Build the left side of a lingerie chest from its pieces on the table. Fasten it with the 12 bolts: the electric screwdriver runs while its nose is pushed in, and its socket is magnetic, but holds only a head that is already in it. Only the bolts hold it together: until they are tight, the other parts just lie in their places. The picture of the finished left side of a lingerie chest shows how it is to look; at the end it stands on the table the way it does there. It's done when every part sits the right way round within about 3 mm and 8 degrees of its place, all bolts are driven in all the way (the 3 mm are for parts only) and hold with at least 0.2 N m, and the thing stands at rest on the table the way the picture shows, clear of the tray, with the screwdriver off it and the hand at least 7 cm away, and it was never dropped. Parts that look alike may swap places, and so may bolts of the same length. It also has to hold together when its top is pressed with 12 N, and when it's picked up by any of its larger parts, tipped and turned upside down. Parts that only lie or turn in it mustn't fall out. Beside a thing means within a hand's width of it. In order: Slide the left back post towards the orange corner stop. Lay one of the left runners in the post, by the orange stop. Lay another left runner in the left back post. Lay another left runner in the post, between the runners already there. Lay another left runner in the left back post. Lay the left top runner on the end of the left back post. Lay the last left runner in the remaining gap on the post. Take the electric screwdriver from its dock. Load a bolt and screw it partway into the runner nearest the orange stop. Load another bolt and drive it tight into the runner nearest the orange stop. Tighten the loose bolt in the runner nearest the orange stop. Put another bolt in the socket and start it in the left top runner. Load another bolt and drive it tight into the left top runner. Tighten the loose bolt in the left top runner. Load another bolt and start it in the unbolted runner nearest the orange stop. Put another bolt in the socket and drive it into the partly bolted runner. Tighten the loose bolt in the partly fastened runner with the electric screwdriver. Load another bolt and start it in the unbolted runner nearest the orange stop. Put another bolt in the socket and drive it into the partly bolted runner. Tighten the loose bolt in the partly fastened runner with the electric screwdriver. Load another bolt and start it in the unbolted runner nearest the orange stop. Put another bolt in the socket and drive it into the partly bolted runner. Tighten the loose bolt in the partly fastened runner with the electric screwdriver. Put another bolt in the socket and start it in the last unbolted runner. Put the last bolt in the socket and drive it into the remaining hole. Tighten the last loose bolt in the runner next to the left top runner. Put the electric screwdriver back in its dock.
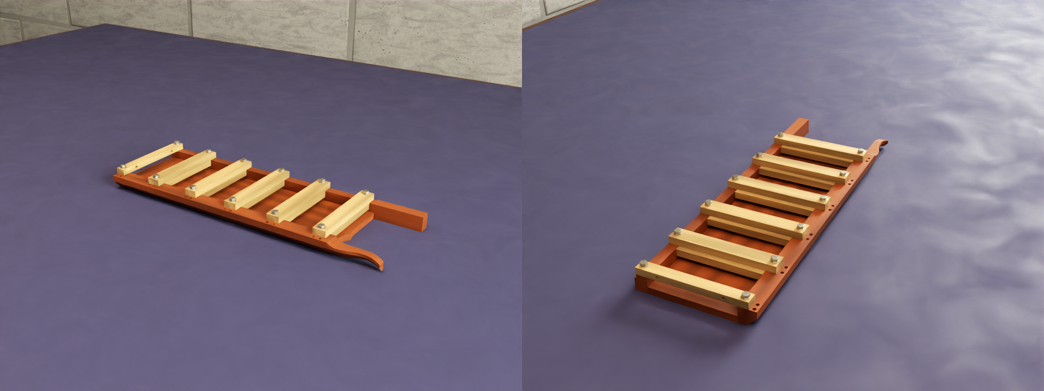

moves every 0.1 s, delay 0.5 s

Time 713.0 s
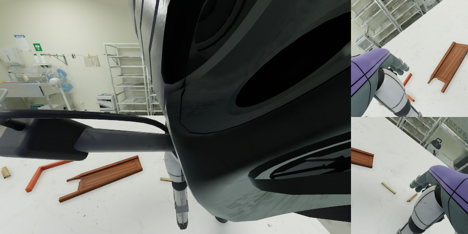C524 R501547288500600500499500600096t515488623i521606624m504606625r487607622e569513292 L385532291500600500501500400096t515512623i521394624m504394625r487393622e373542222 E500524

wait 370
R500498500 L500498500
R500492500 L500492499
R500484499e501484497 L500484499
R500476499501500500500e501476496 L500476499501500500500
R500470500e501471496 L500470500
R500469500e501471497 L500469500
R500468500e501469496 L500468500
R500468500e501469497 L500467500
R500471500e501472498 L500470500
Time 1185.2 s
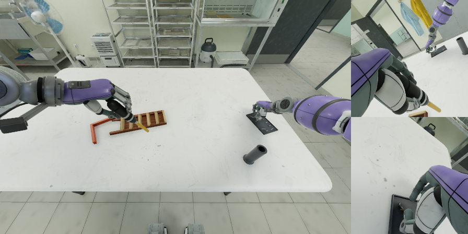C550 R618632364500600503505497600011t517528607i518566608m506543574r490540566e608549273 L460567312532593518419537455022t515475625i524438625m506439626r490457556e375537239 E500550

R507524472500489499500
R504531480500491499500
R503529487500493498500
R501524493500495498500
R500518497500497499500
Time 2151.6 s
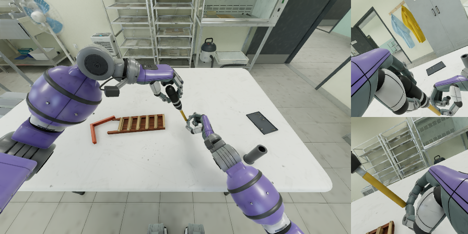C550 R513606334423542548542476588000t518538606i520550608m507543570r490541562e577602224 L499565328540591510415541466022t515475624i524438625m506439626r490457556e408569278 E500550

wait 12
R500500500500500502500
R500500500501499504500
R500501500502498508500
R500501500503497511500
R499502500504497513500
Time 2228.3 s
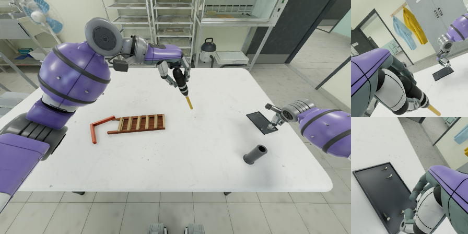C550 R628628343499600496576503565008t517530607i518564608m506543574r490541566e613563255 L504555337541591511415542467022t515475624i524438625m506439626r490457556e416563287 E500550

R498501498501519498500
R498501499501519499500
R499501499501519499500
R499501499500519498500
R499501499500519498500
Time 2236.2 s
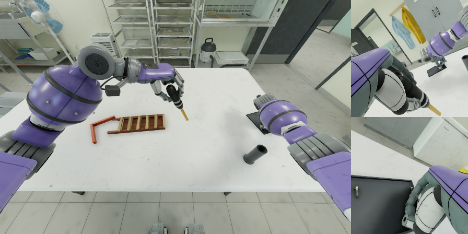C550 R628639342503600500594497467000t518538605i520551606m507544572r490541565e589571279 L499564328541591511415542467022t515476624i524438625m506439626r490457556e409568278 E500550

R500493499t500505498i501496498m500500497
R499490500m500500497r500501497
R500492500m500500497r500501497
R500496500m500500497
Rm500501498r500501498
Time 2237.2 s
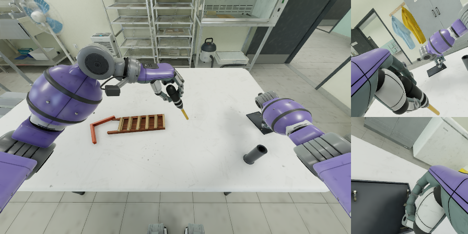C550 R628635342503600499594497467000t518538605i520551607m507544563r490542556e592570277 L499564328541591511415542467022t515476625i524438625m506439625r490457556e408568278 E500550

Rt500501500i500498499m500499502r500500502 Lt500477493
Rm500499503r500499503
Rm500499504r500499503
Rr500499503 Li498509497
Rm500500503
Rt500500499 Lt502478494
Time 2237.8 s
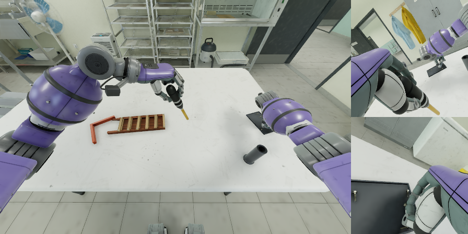C550 R628635342503600499594497467000t518538606i519551608m507545563r490543556e592570277 L499564328541591511415542467022t515476625i524438625m506439625r490457556e408568278 E500550

Rm500500502r500500501
Ri500499499
Rt500501500r500499501
hold
hold
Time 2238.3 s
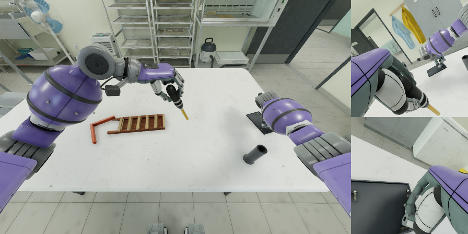C550 R627635342503600499594497467000t518538606i519551608m507544568r490542560e592570277 L499564328541591511415542467022t514475625i523438625m506439626r490457556e408568278 E500550

Rr500500501
Ri500498499m500500501
hold
hold
hold
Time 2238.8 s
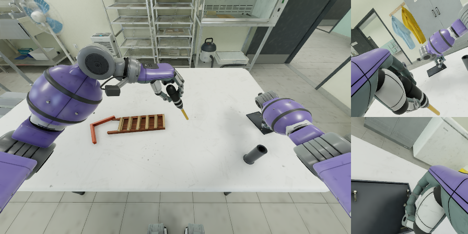C550 R627635342503600499594497467000t518538606i519551607m507543569r490541561e592570277 L499564328541591511415542467022t515476625i523438625m506439626r490457556e408568278 E500550

hold
Lt502477493
hold
hold
hold
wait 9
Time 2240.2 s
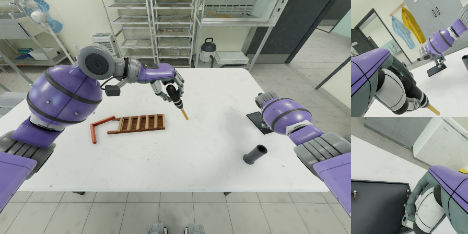C550 R627635342503600499594497467000t518538606i519551608m507543570r490541562e592570277 L499564328541591511415542467022t515475625i523438625m506439626r490457556e408568278 E500550

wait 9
R500498500 L499499500500501500500t501478493
R499492500501498500500 L499499501502504500500
R497486500503496501500 L500499501504508501500
R494484499505493503500 L500499500504511502500
R490485499507490504500 L500499500504512502500
R485485498509487504500 L500499500505512501500
R481486497509486504500 L501499499505511501500
R478487496509486505500 L500500499503509501500
R475488496510486505500 L500500500502507501500
R473490495510487505500
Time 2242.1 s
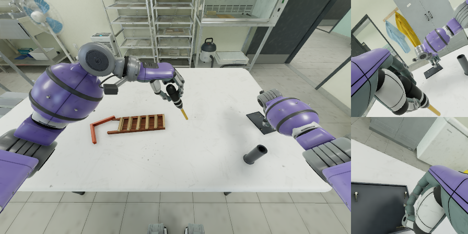C550 R626630342501600505597501474000t518538606i519551608m507543570r490541562e599570270 L499564329540591510411541479022t515476624i523438625m506439626r490457556e410568280 E500550

R470491494509487505500e515494477 L500499500
R470492494509487505500
R468493494509486505500
R468495495509486505500
R467496495510486505500
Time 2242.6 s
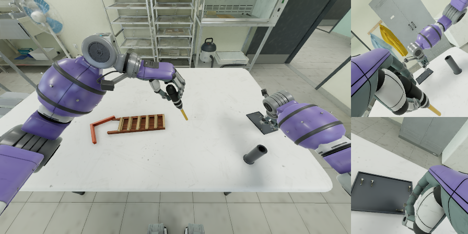C550 R616623341492598519600509497000t518538606i519551607m507543570r490541562e607570258 L499565329540591509409541496022t515476624i523438625m506439626r490457556e412567282 E500550

R467495496510486505500
R466493496510486505500
R466493495509486504500e505495489
R464494494510486504500
R464495494510486505500
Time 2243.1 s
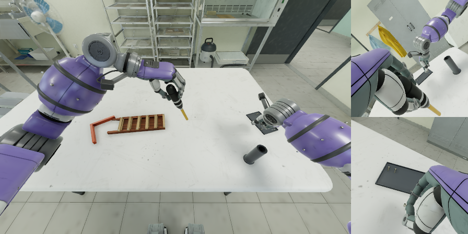C550 R597619339476592532595516526000t518538606i519551607m507543570r490541562e614567246 L499564329540591509409541497022t515476624i523438625m506439626r490457556e412567282 E500550

R463495494509486505500
R463495495509486505500
R463496495510486505500e499504494 Li499509497
R465496497510486505500
R465496498510486505500
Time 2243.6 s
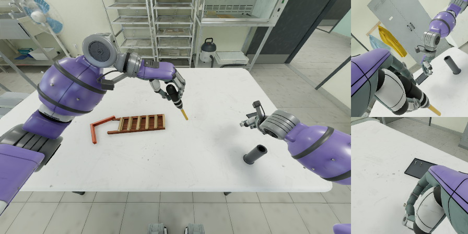C550 R579616337461583540585516551000t518538606i519551607m507543570r490541562e616566240 L499565329540591509409541497022t515476624i523438625m506439626r490457556e412567282 E500550

R465496498510487505500
R465497497509487504500
R466498498509486504500
R466499498510486505500e493510501
R465499499510486505500
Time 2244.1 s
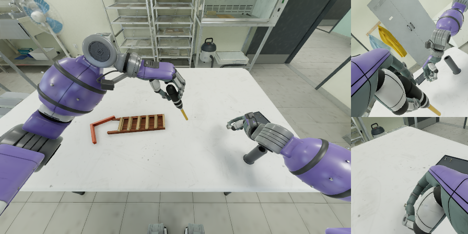C550 R559613335444572541568511572000t518538606i519551607m507543570r490541562e615569237 L499565329540591509409541497022t515475624i524438625m506439626r490457556e412567282 E500550

R464498499510486504500t500501500
R466498499509487504500
R467499499509487505500
R471498500509488504500
R474497501508488504500
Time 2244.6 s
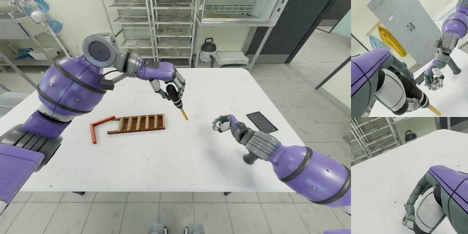C550 R540611333429560537548502588000t518538606i519550607m507543570r490541562e611576237 L499565329540591509409541497022t515475624i524438625m506439626r490457556e412567282 E500550

R478498501507490503500
R482498502505492503500
R485498501503496502500
R486498501
R492499500500500500500
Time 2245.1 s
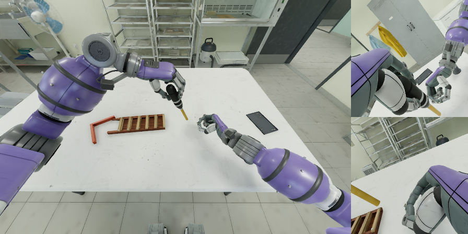C550 R523609333418550528526489596000t518538606i519551607m507543570r490541562e605581241 L499564329540591509409541497022t515475624i524438625m506439626r490457556e412567282 E500550

hold
R500500500
hold
hold
Lt502478494
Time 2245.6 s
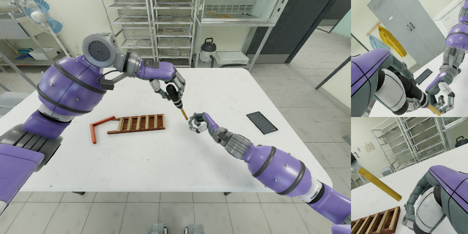C550 R514608333414545523518484597000t518538606i519551607m507543570r490541562e602584244 L499564328540591509409541497022t515475624i524438625m506439626r490457556e412567282 E500550

hold
hold
hold
hold
hold
hold
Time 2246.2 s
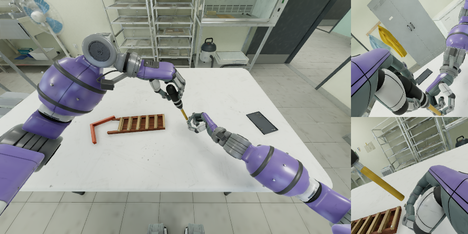C550 R513608333414545523518484597000t518538606i519551607m507543570r490541562e602584244 L499564329540591509409541497022t515476624i524438625m506439626r490457556e412567282 E500550

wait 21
R501499502495500502500
R501497504491500504500
R501496504493500503500
R500497503
R499497501
Ri500499500
hold
hold
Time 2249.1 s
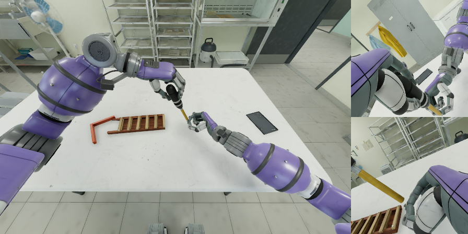C550 R514608334412544520518492598000t518538606i519551607m507543570r490541562e603581247 L499564329540591509409541497022t515476624i524438625m506439625r490457556e412567282 E500550

Rt500502499
Ri500498499
hold
hold
hold
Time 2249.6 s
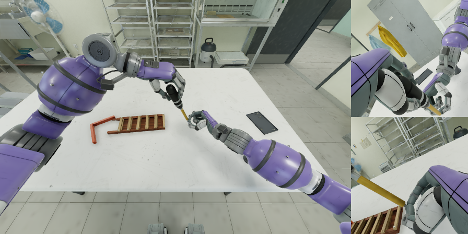C550 R513607335412544519518493598000t518538606i519551608m507543570r490541562e604580248 L499564329540591509409541497022t515476624i524438625m506439625r490457556e412567282 E500550

hold
hold
hold
hold
hold
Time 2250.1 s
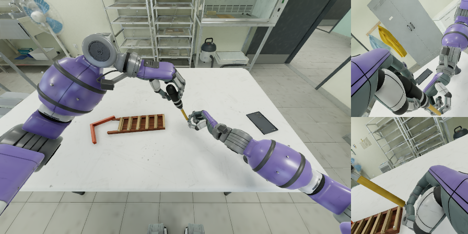C550 R513607334412544519518493598000t518538606i519550608m507543570r490541562e604580248 L499564329540591509409541497022t515476624i524438625m506439625r490457556e412567282 E500550

hold
hold
R500500500500500501500
R500499500500501502500
R500498500500502502500
R501498500 Lt501477494
R501498500
hold
R500498499
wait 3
